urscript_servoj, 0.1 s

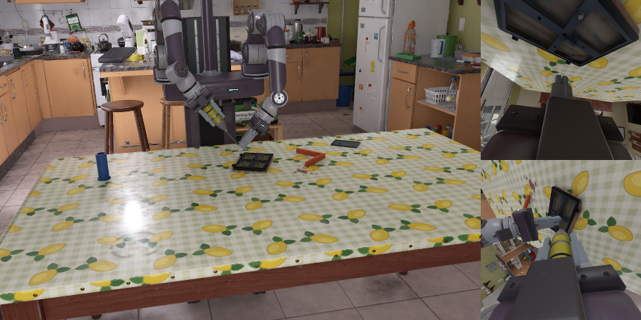R joints -3 16 42 98 63 42 -57, 403 -39 195, 0 59 -80, 9 -80 -59, 37. L joints 2 37 43 90 76 41 16, 402 56 87, -1 -64 -77, 100 0 0, 1. Torso joints 735. Base. Camera 2035 -252 602, -93 17 -33, 19 98 -3
servoj([-0.0526, 0.2753, 0.7249, 1.7111, 1.0948, 0.7284, -0.9924]) # right
rq_move(155) # right
servoj([0.0312, 0.6425, 0.7503, 1.5634, 1.3219, 0.7222, 0.2836]) # left
rq_move(252) # left
set_torso([0.735])
set_base([0.000, 0.000, 0.0000])

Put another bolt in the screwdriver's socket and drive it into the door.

servoj([-0.0527, 0.2880, 0.7119, 1.7198, 1.1065, 0.7304, -0.9089]) # right
rq_move(182) # right
servoj([0.0322, 0.6412, 0.7513, 1.5638, 1.3246, 0.7267, 0.2813]) # left
rq_move(254) # left
